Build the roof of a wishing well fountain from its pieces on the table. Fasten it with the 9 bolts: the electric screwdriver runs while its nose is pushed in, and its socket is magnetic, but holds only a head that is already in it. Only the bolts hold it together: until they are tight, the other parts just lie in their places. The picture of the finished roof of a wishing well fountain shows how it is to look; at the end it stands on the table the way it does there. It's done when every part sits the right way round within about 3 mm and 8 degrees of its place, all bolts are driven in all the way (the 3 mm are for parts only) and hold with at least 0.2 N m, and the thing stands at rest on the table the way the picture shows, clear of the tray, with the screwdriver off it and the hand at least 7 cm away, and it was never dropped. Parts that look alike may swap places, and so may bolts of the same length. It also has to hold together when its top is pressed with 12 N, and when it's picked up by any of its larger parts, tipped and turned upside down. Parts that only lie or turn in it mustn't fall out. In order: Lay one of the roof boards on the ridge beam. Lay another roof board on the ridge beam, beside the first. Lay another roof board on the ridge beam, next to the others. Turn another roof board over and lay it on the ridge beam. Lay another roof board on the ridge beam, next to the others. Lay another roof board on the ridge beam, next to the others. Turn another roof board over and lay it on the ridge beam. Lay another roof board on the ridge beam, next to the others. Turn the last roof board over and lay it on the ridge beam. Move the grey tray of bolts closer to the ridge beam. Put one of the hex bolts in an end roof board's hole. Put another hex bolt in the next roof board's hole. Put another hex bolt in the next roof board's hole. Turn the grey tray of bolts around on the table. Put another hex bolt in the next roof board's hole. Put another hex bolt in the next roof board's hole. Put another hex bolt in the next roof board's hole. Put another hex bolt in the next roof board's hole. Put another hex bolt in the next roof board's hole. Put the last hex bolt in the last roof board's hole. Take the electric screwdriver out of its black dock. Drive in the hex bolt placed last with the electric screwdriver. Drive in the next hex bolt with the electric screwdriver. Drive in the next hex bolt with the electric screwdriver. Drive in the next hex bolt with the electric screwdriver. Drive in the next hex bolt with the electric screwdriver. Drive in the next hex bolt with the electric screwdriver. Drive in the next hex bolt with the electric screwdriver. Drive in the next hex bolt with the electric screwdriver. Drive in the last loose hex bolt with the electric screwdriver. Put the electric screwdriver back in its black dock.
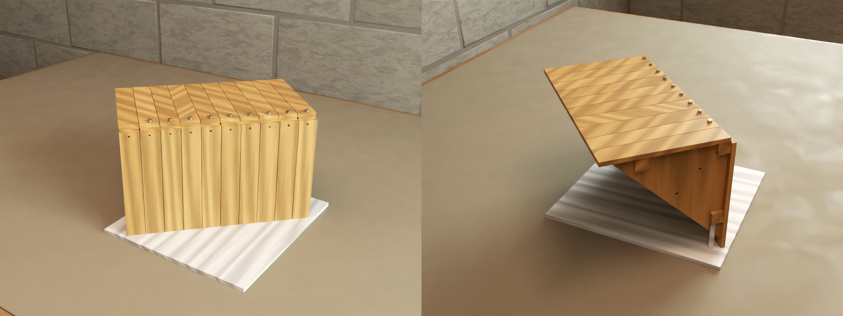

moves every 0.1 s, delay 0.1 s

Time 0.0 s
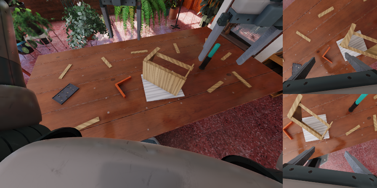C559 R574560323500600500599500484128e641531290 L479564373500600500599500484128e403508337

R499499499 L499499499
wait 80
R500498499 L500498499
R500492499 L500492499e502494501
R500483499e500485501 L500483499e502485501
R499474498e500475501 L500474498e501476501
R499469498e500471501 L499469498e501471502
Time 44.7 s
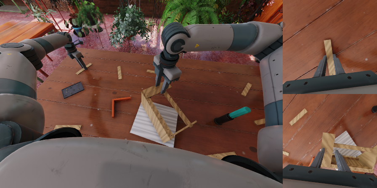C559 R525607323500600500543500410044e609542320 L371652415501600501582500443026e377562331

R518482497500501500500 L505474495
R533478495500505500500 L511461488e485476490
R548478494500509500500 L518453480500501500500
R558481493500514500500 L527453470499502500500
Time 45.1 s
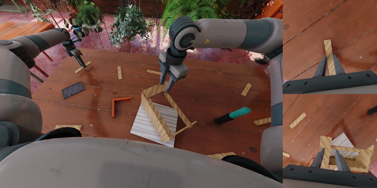C559 R532603322500600500541500409044e614540316 L373645412500600501582500443026e374559329

R564485492500517500500 L534458463499503500500
R566487492500520500500 L539465458499504500500
R567489492500522499500 L542471455499504499500e478484476
R567491492500524499500 L544476454499504499500
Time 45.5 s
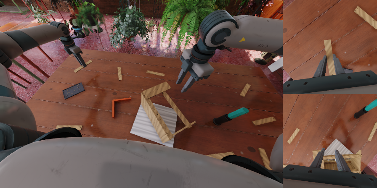C559 R556599320500600500518500402044e637539297 L386632399499600501580501440026e360550317

R567492492500525499500 L546479453499505499500
R567495491500526500500 L547484453499505499500
R567495492500526500500 L548486454499505499500
R568495492500526499500 L548487454499505499500e496494494
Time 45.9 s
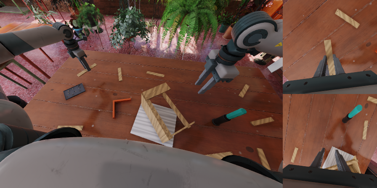C559 R578599317499600500487500401044e652542276 L401628383500600501577501436026e355550311

R568496493500526499500e526510441 L549488453499506499500
R568496492500525499500 L550489453499506499500e502494502
R567497492500523499500e517514446 L551490454499506499500
R565495493500521499500 L552488457499506499500e510490511
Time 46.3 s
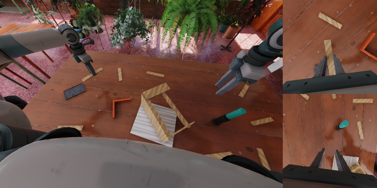C559 R602598315500600500459500409044e661544255 L418625368500600501572501431026e354549310

R561498492500518499500e510512458 L552489458499506500500
R553497494500514499500 L552488460498507500500
R544497495500511499500 L553488460498507500500
R534499495500508499500 L553489461499507499500
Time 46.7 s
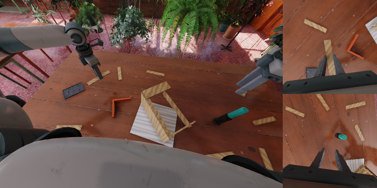C559 R620594313500600500442500418044e664545242 L435618354500600501567501425026e359542316

R524498496500505499500 L554489463499506499500
R514498498 L555488466499506499500e537488533
Re500501498 L557487467499506500500
R502499499 L557487468499506500500
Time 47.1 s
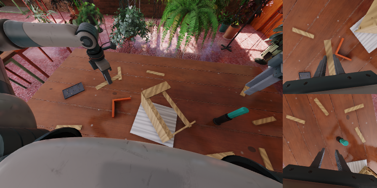C559 R627593312500600500439500421044e664544238 L454613341500600500561500421026e370536327

R500498499500500500500 L558485470500506499500
L559486472500506499500
L560487473500506499500
L561487475499506499500e567484530
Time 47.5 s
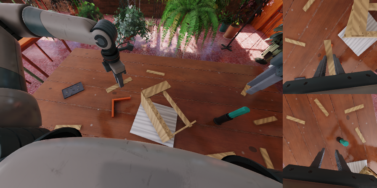C559 R627592312500600500439500421044e664543238 L474608332500600501555501417026e390531339

L562487477499506499500
L562486479499505499500
L562487481500505499500
L562488482500504499500
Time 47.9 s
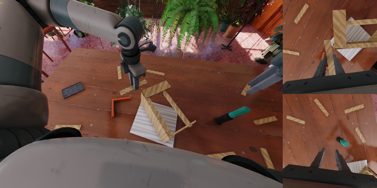C559 R627592312500600500439500421044e664543238 L495603324500600500550500413026e414525347

L563490484500504499500
L561494485500504499500
L557499486500504499500e563497502
L548506489
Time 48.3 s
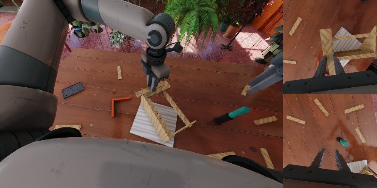C559 R627592312500600500439500421044e663543238 L516601319500600500546500411026e438522350

L538512493
L525516496500501499500
L514517498
L505512498
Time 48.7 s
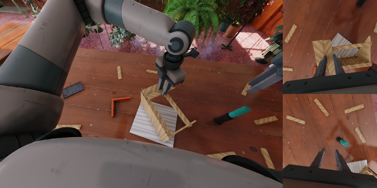C559 R627592312500600500439500421044e663543238 L527605317500600499544499410026e449525350

hold
hold
hold
hold
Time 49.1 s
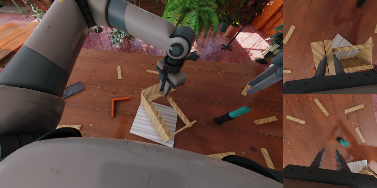C559 R627592312500600500439500421044e663543238 L528607317501600500544499410026e450526350

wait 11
L499500500501500500500
L498501500
L498502501
L498503500
L498503500
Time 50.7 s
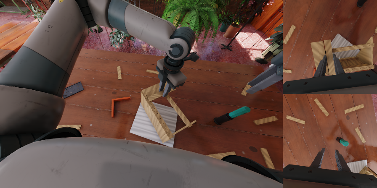C559 R627592312500600500439500421044e663543238 L527607317500600500544500410026e450526350

L498503500
L498502500
L498501500
L498501500
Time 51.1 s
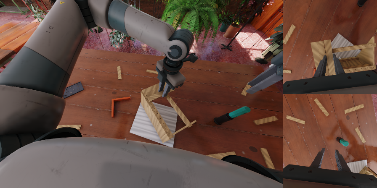C559 R627592312500600500439500421044e663543238 L527609317500600500544500410026e450527350

hold
hold
hold
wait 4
L499499500500500500515
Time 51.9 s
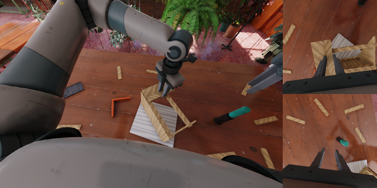C559 R627592312500600500439500421044e663543238 L527609318500600500544500410026e450527350

L499499500500500500504
hold
L499499499
hold
L499498499
L499496499
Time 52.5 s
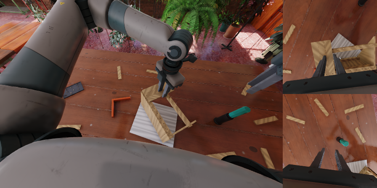C559 R627592312500600500439500421044e663543238 L527609318500600500544500410030e450527350

L499495499500500500505
L499494499500500500514
L499495499
L499495499
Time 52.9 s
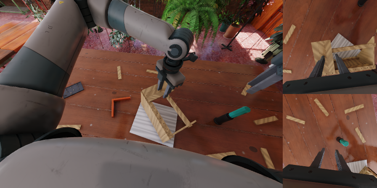C559 R627592312500600500439500421044e663543238 L527608318500600500544500410044e450526350

hold
hold
hold
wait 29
R502499503500503500506 L495495500
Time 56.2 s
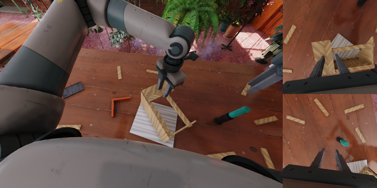C559 R627592312500600500439500421044e663543238 L527607318500600500544500410044e450526350

R509500510500507500500 L489488501
R518501519500515500500 L477482504501498500500
R526502527500525500500 L463481508500495500500
R531502532500532499500e497497518 L451482511500491500500
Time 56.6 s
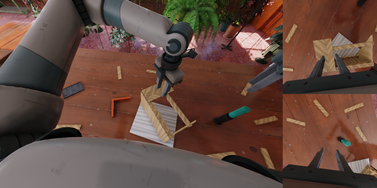C559 R630592315500600499433500426050e663543240 L524604318500600500544500410044e446524350

R532502534501537499500 L443484512500488500500
R532501533501540499500 L439487513500486500500
R531502532501541499500 L438489513500485500500e432495487
R530502530501541499500 L438491513500483500500
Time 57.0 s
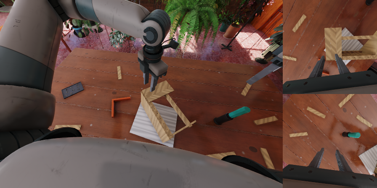C559 R642593327499600499406499465050e662543248 L504598323501600501557500418044e420521347

R529502530501541499500 L438492513500482501500
R529502530501541499500 L437493513500480501500
R529502531500541499500e491495528 L437494514499480501500
R529502531500541499500 L436495513499479501500
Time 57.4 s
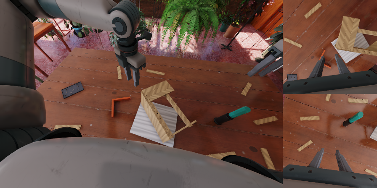C559 R652594337499600499400499507050e661542254 L485596328501600501572500430044e402520342

R530501532500540498500 L437494513500479501500e438506466
R531501532501537498500 L437494513500478500500
R531502531501533498500 L437494513500478500500
R528502527501527499500 L437496513500478501500
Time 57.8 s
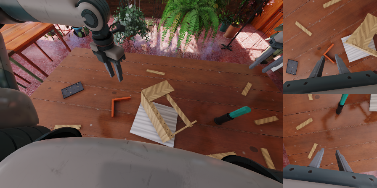C559 R662595348499600499414500551050e657540264 L464594333501600500587500450044e379522330

R523502523501520499500 L437497514500479501500e452512458
R517501517501513499500 L437497514500479501500
L436496514500480501500
R503499503500503499500 L436496513500481501500
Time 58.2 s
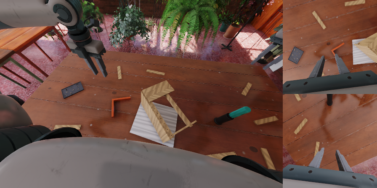C559 R672596356499600499432500573050e653540274 L440593339501600500597499477044e357529312

L437496513500482501500
L440497513500484501500
L442498513500486500500e478512466
L448498511501488501500
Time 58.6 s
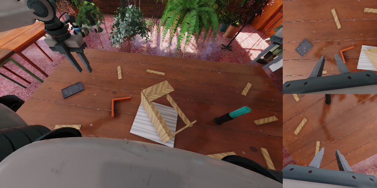C559 R672596357500600499433500574050e653540275 L420592345500600500600499498044e347535298

R500499499 L455498509501490501500
L464499507501493501500
L472499506500495501500
L481499504
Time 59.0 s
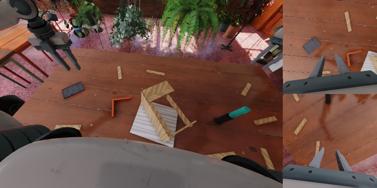C559 R672597357500600499433500574050e653540275 L405592348501600500600499509044e342538290

L490499502
hold
hold
hold
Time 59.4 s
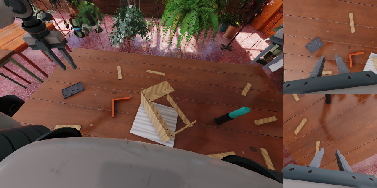C559 R672597357500600499433500574050e653540275 L401592349500600500599500511044e342539290

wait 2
B500492500
B500478500
B500463500
B500452499
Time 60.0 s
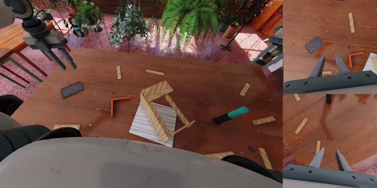C559 R673596357501600499433501574050e657540274 L402593349501600500599500511044e347538289

B500447499
B500449500
B500457500
B500470500
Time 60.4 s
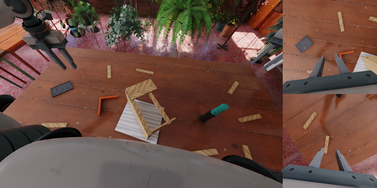C559 R672598357499600499433500574050e653540275 L401591349499600500599501511044e343539290

B500486500
hold
hold
hold
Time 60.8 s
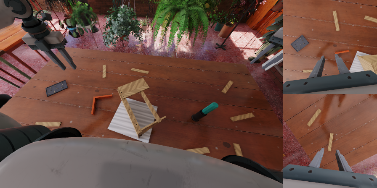C559 R672597357500600499433500574050e651540275 L400592349499600500599501511044e341539290

hold
hold
hold
hold
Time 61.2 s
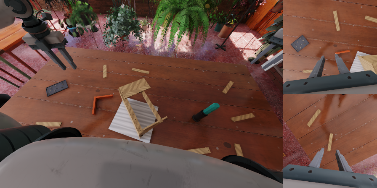C559 R672597357500600499433500574050e652540275 L401592349500600500599500511044e342539290

hold
hold
hold
hold
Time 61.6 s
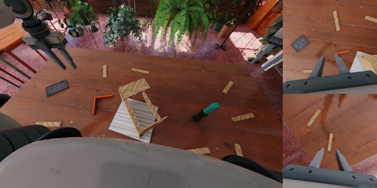C559 R672597357500600499433500574050e653540275 L401592349500600500599500511044e342539290

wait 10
R500502499
R499511499
R499524499
R499540499
R499552499
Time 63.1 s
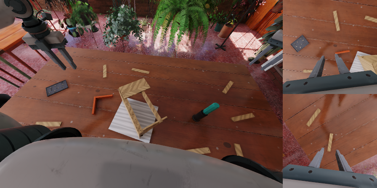C559 R672601357500600499433500574050e653542275 L401592349500600500599500511044e342539290

R499560499
R499563500
R499562499
R499559499
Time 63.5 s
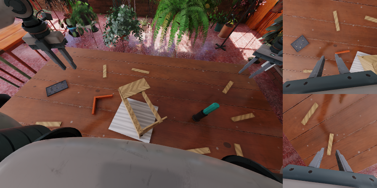C559 R672620357500600499433501574050e653550275 L401592349500600500599500511044e342539290

R499552499
R499544499
R499534500
R499524499
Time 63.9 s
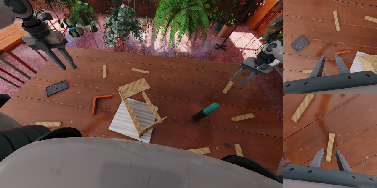C559 R672641357500600499433501574050e652560276 L401592349500600500599500511044e342539290

R499513499
R499505499
hold
hold
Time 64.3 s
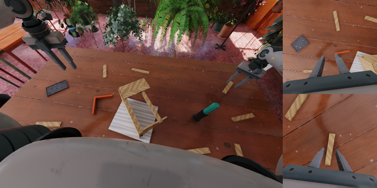C559 R672646358500600499433500574050e651561277 L401592349500600500599500511044e342539290

hold
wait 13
R500501499500500500490
R500509499
R499516499501500500500
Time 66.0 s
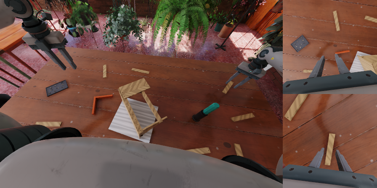C559 R672646358500600499433500574040e651562277 L401592349500600500599500511044e342539290

R499518499
R499515499
R499509499
hold
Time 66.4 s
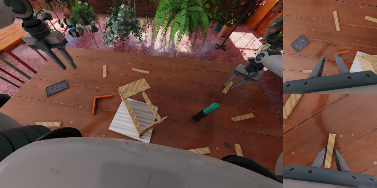C559 R671652357500600500433500574040e651565277 L401592349500600500599500511044e342539290

hold
hold
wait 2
R500499499500500499460
hold
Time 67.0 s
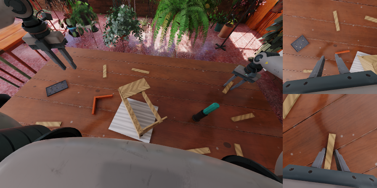C559 R671653358500600500433500574040e651565277 L401592349500600500599500511044e342539290

hold
hold
hold
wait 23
R499494499 L501502502500500500506
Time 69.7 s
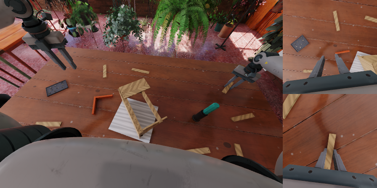C559 R671653357501600500433501574026e651565277 L401592349500600500599500511044e342539290

R498483499 L503508509
R494469500500499500500 L507516518
R485456501500496501500e505478497 L511525528500499500500
R474451502500491501500 L514532535e517500532
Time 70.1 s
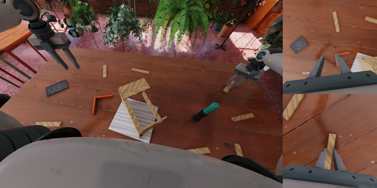C559 R670646358501600500432500573026e652562276 L403595353500600500599500511050e343538292

R462451502500486501500 L515537540501498500500
R451457502499482500500 L515539542501498500500
R444464501499478500500 L515540542501498500500
R439471501499476500500 L515541542501498500500
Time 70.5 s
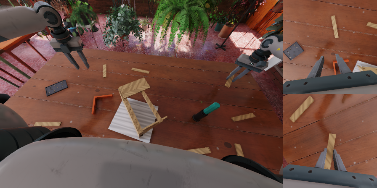C559 R657630359501600500421500561026e654553274 L408607367500600499599501513050e349538303

R436475501500473501500 L515541542501497500500
R433479500500472501500 L515542542
R432482498499470501500 L515543541502498499500e530512536
R431484497499468501500 L515543539502498499500
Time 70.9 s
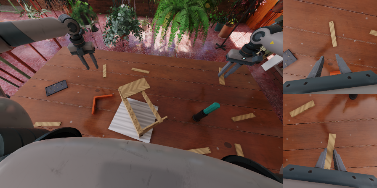C559 R635622360501600501406501534026e653550275 L413622381500600499599501516050e358542316

R432486496499467501500 L513541536502498500500
R432487494500466501500 L511539531
R433486492500465501500 L509535524501499500500
R433485490500464501500 L507530517
